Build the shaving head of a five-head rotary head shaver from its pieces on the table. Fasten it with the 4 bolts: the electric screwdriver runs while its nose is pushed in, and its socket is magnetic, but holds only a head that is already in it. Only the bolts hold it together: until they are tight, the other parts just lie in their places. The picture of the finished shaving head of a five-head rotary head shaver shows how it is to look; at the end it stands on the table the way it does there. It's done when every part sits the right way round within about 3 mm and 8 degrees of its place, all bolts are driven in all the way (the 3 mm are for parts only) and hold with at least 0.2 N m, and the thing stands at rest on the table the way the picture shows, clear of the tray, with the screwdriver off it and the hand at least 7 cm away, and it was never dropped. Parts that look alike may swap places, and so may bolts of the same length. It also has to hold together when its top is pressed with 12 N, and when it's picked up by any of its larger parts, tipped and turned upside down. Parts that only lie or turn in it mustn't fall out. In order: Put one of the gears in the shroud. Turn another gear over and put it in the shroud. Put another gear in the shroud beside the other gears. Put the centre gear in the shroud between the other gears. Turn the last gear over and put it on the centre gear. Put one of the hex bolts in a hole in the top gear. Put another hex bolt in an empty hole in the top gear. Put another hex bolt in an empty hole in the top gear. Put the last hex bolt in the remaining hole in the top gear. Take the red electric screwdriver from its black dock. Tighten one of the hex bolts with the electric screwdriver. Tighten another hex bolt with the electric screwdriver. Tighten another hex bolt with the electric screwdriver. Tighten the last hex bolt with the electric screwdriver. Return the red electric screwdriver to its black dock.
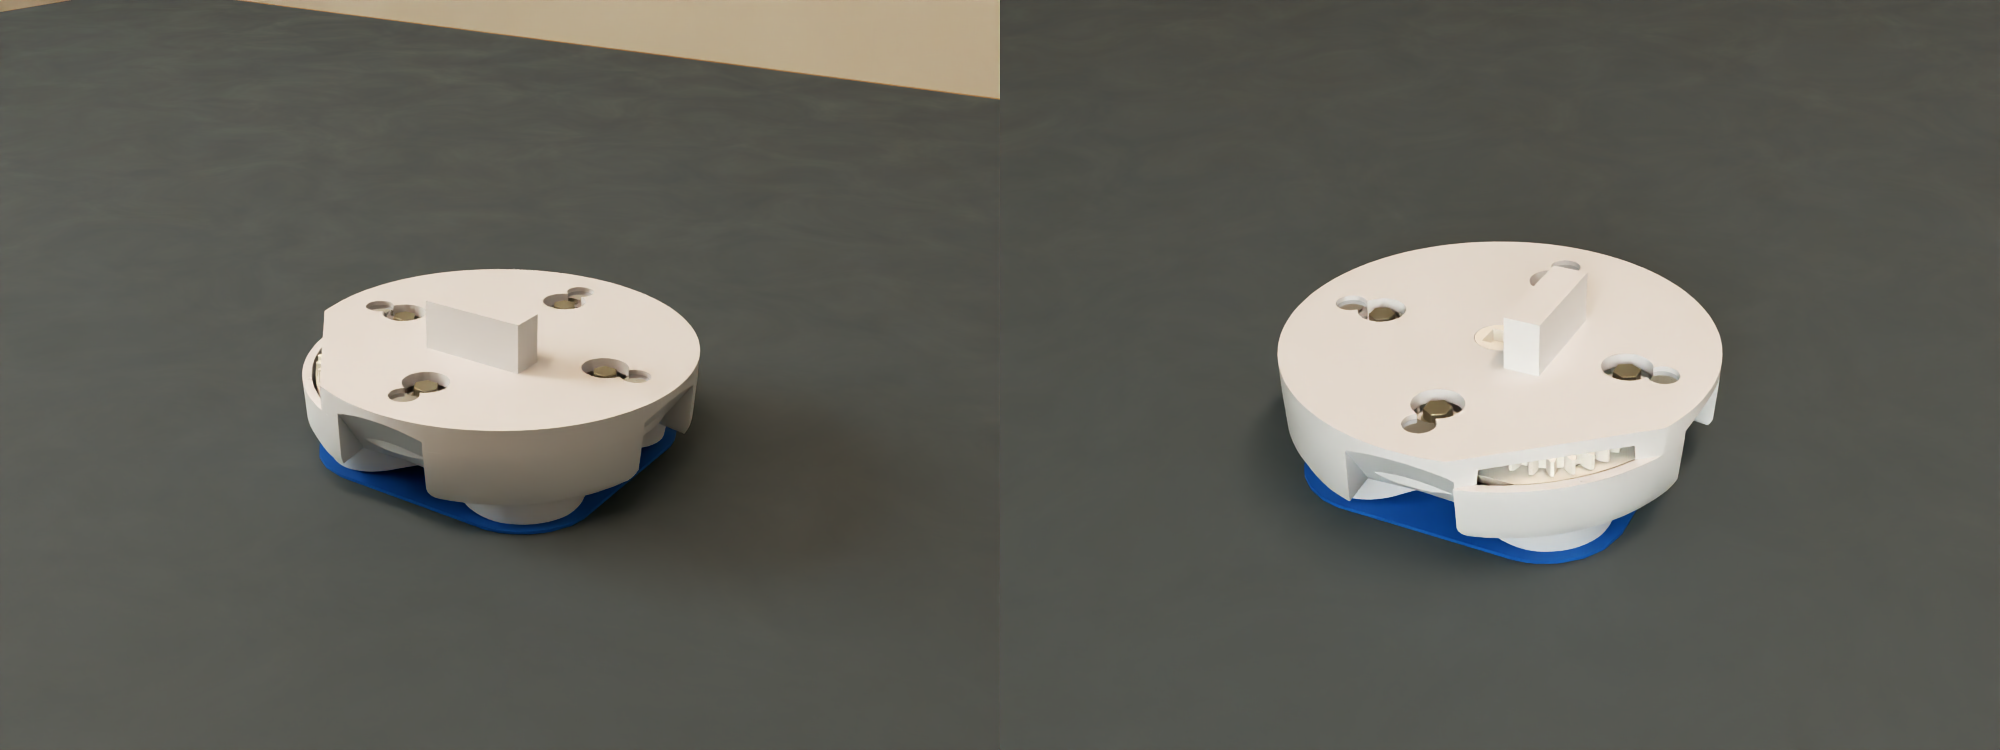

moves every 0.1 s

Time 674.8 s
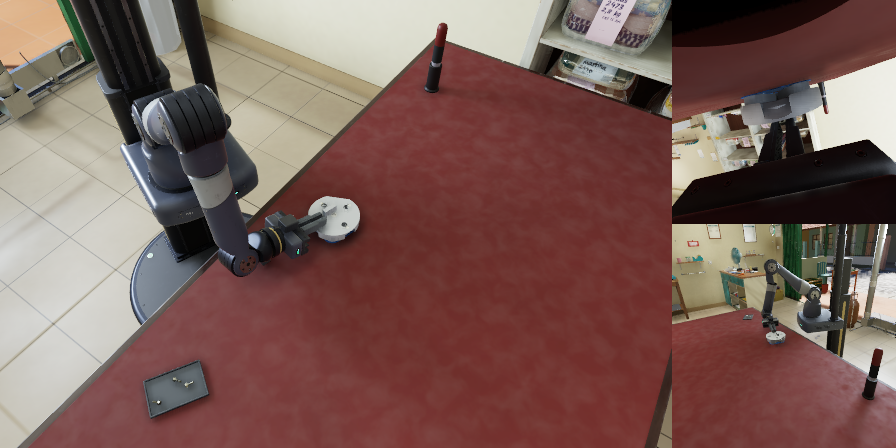C552 R492730435576521562436503577008e439635411

R499500502
R498500501
R498499499
R499499499
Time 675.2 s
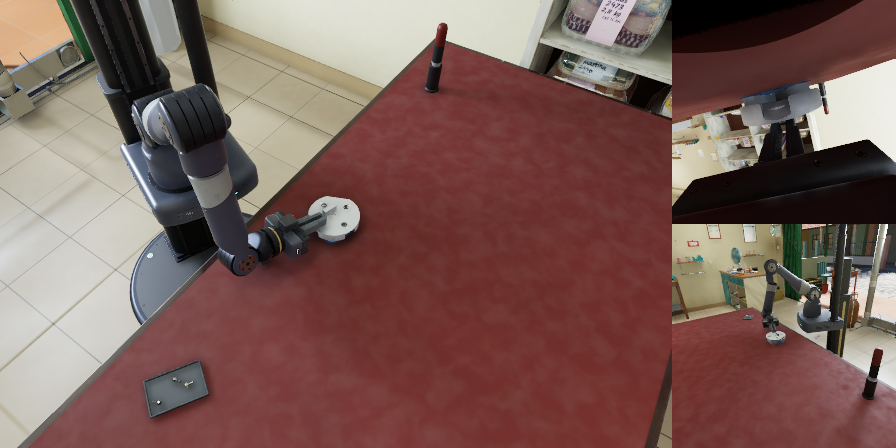C552 R492730435576521562436504577008e439635411

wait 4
R499500500
hold
R499501501
hold
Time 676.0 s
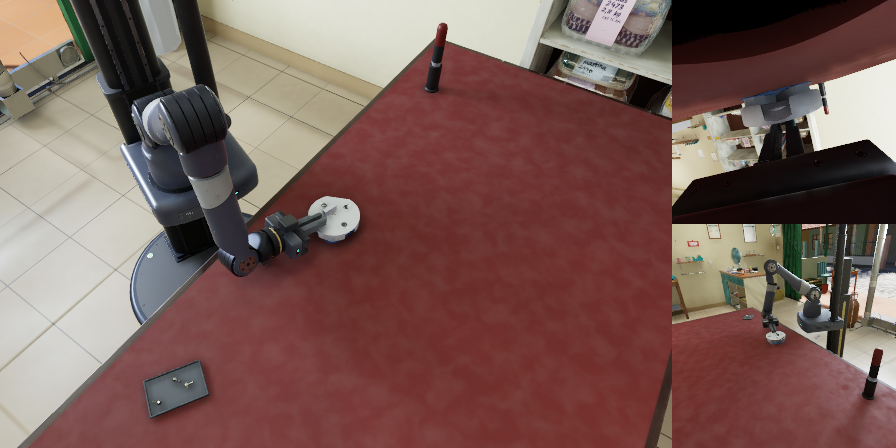C552 R492731435576521562436504577008e439635411

R499500500
R499500500
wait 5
R499500500500500500514
R499499500500500500506
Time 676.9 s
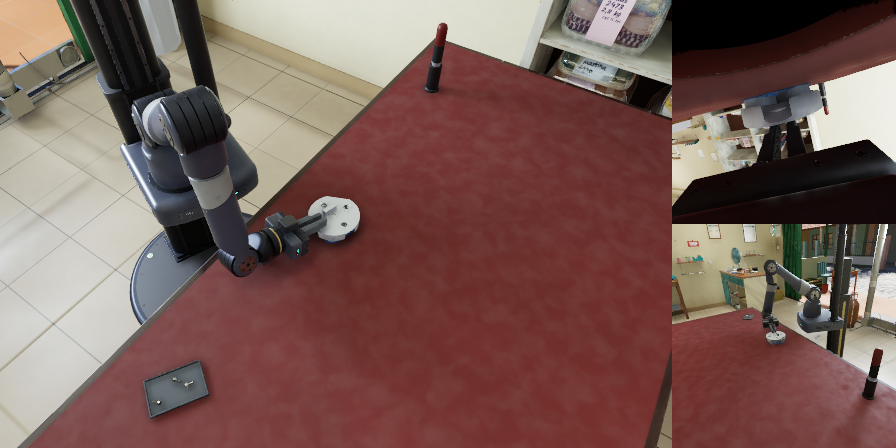C552 R492731435576521562436504577015e439635411

hold
hold
hold
hold
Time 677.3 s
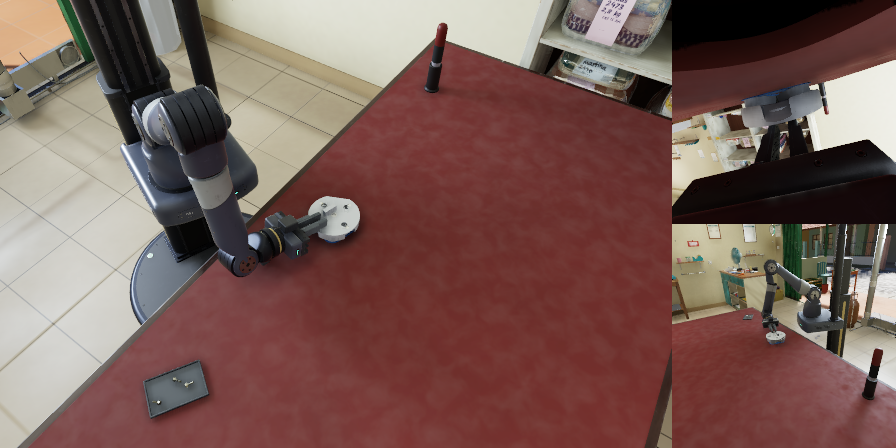C552 R492731435576521562436504577014e439635411

hold
hold
hold
hold
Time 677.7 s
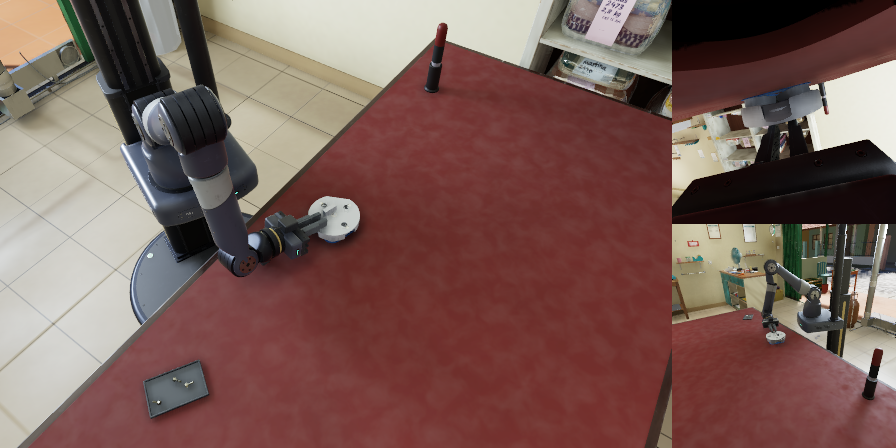C552 R492731435576521562436504577014e439635411

hold
hold
hold
hold
